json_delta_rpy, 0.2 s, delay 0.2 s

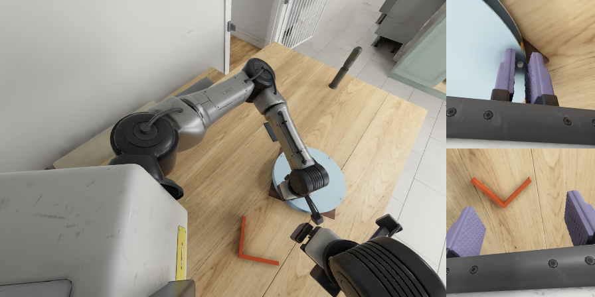R 363 38 274, 13 11 -98, 64 -77 0, 94. L 412 207 63, 0 -1 -100, -99 -11 0, 15. Base. Camera 165 66 684, 4 49 -87, 100 -8 0

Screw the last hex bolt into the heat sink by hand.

{"left": {"position": {"x": 0.4, "y": -0.3, "z": 0.2}, "rotation": {"roll": 0.0, "pitch": 0.1, "yaw": 23.1}}}
